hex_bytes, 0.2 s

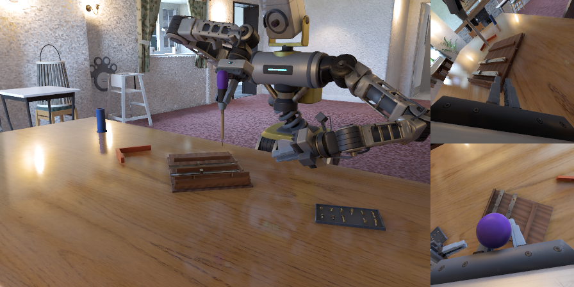R 22 156 1104, -37 86 -34, -67 0 75, 29. L 177 301 987, -73 38 57, 62 71 33, 10. Base. Camera 1151, 0 26 97, 100 0 0

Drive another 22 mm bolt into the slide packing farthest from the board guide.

8659D98C0800800800FFF7798467316EC770B47E93800800800
